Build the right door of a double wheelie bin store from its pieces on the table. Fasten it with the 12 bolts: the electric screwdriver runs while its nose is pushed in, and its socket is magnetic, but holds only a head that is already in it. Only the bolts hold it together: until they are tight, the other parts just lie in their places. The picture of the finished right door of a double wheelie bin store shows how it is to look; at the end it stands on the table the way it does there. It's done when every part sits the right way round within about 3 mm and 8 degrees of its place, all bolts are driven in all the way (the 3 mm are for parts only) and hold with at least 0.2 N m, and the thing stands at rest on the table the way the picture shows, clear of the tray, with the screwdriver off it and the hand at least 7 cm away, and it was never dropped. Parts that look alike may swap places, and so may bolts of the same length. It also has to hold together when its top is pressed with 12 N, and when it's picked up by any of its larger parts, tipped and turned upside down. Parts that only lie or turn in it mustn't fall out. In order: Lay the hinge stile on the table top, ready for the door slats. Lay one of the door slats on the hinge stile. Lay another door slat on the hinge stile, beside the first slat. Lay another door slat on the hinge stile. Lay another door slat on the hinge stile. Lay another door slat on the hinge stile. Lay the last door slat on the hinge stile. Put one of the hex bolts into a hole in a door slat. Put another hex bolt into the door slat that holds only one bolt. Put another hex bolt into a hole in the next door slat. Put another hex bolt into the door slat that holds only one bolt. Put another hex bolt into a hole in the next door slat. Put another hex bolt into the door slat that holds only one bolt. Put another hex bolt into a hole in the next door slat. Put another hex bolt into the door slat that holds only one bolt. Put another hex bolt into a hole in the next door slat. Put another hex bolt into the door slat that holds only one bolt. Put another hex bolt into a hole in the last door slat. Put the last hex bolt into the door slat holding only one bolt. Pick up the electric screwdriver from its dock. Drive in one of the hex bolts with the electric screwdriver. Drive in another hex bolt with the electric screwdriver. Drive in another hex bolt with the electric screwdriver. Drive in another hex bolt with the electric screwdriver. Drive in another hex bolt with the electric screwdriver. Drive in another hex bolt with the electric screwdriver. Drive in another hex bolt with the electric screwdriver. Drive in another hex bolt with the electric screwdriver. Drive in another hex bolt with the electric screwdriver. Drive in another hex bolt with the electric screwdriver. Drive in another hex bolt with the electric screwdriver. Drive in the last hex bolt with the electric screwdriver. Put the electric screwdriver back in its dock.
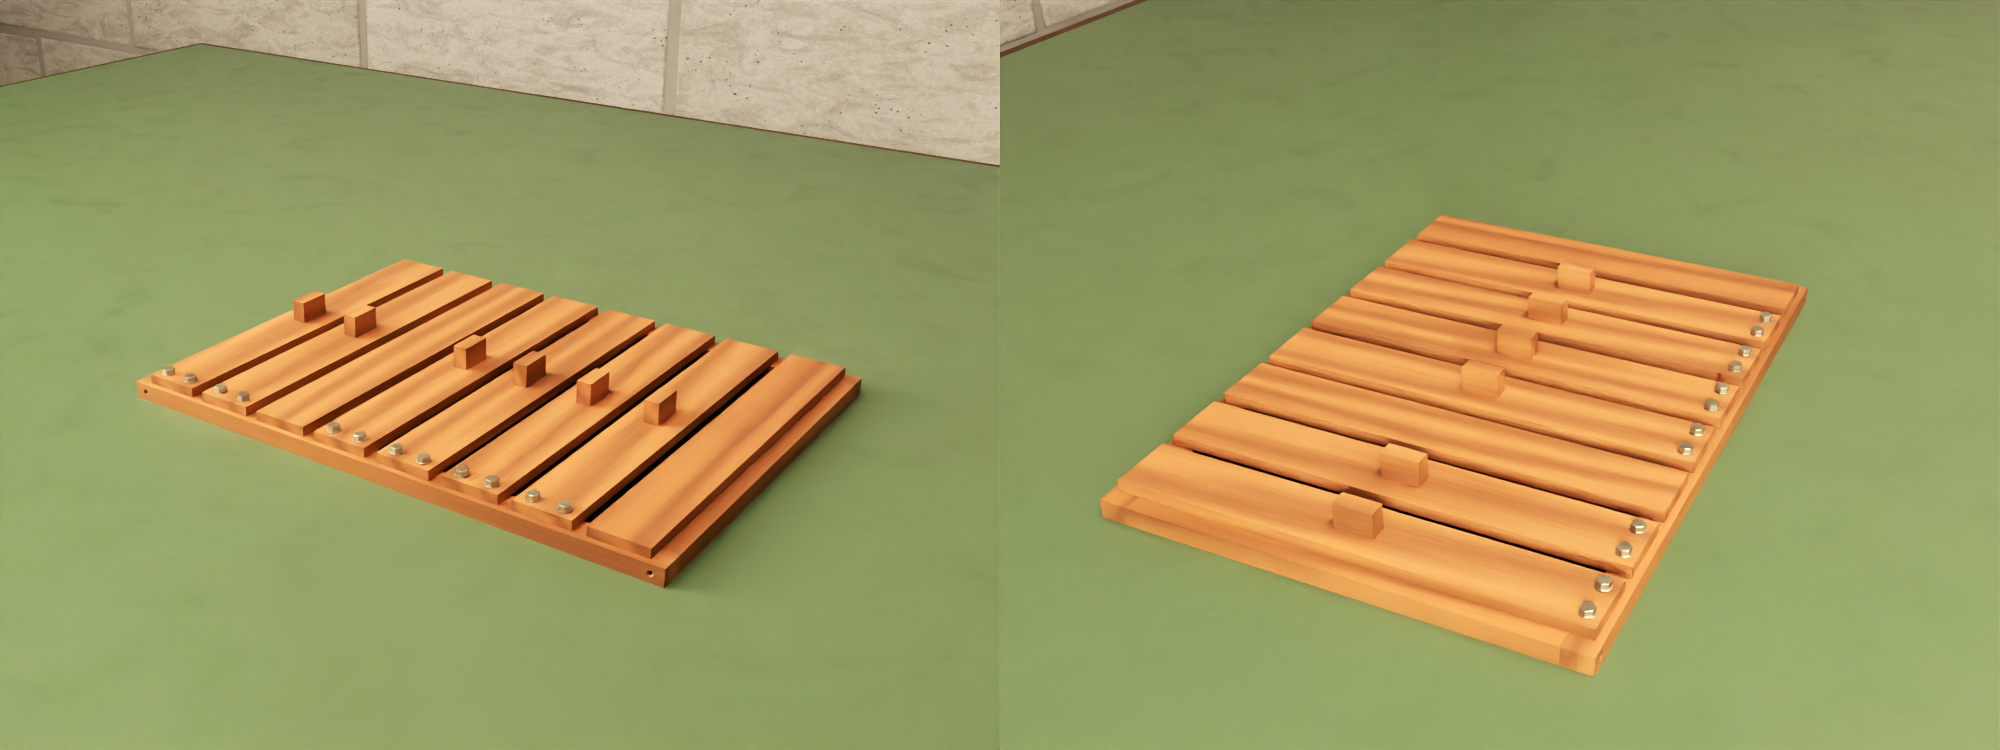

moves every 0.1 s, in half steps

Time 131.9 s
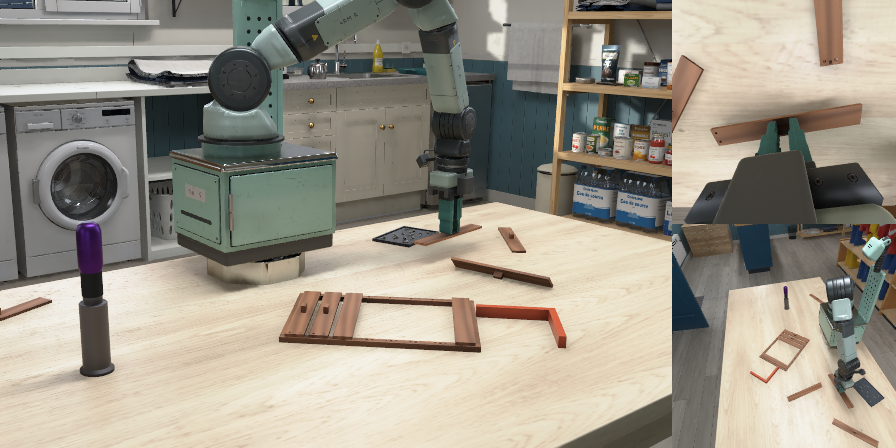C513 R564606672500600500429500429017e535478645

R511480406500552500500
R505490404500552502500
R502496400498554500500e493490446
R496500398498556500500
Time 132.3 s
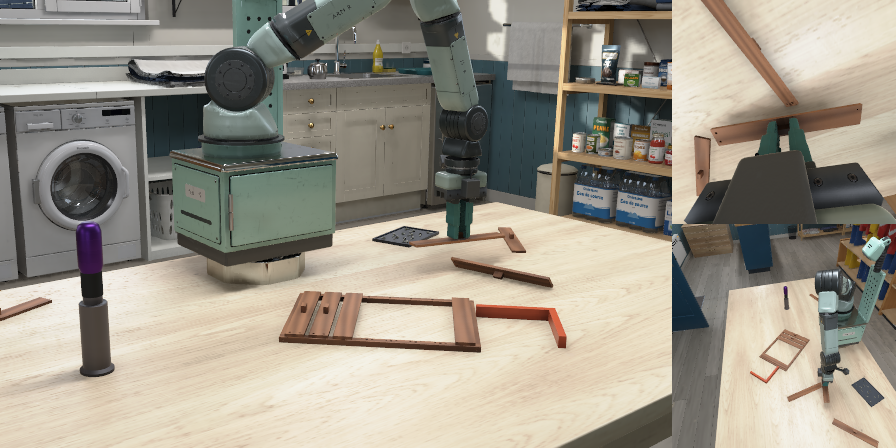C513 R565604650500600500407500463017e533474633

R492500401500554500500
R486498401500556500500
R482500397500558500500
R480500399500556500500
